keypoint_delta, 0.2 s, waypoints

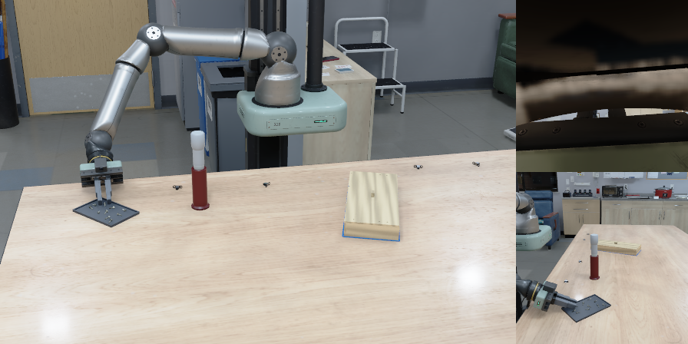R -405 754 1585, 23 37 -90, 97 0 25, 12. Base. Camera 771, 0 39 92, 100 0 0

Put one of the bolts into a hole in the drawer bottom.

R500503500500502500500502500
